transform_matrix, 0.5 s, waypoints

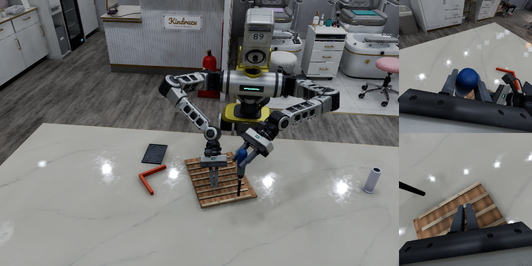R 582 -128 61, 58 12 -81, 12 -99 -6, 6. L 642 -39 244, 57 -63 -53, -74 -67 0, 34. Base. Camera 1492 -57 940, -82 -12 -57, -15 99 0
right matrix: 0.808 0.116 0.578 0.582 0.060 -0.992 0.115 -0.128 0.587 -0.059 -0.808 0.061; gripper: 0.006
left matrix: 0.358 -0.740 0.570 0.642 -0.393 -0.673 -0.627 -0.039 0.847 0.000 -0.531 0.244; gripper: 0.034
base: 0.000 0.000 0.000

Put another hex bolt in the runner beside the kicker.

right matrix: 0.774 0.236 0.587 0.587 0.187 -0.972 0.144 -0.119 0.605 -0.002 -0.797 0.045; gripper: 0.000
left matrix: 0.358 -0.740 0.570 0.642 -0.393 -0.673 -0.627 -0.039 0.847 0.000 -0.531 0.245; gripper: 0.000
